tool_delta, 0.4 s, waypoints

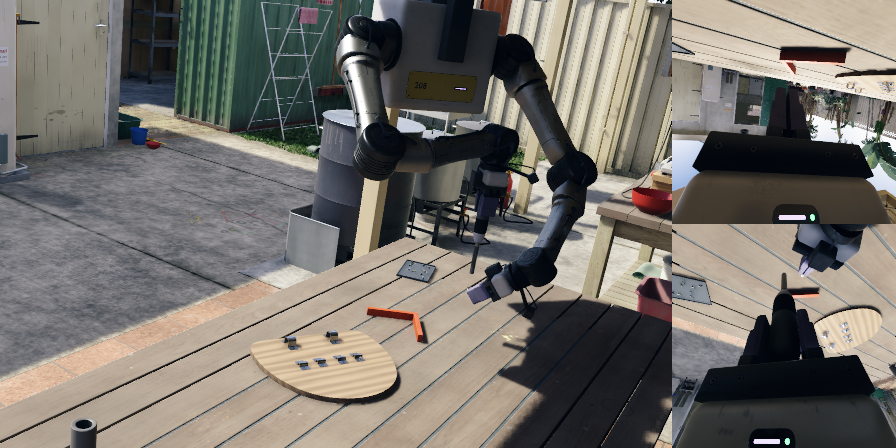R 435 478 1785, 0 100 0, 12 0 -99, 31. L 440 688 1734, -69 65 31, -40 0 -92, 2. Base. Camera 801, 4 30 95, 99 -13 0

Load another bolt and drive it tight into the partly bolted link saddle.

R498505500500500500469 L500500500500500500501 B500500500
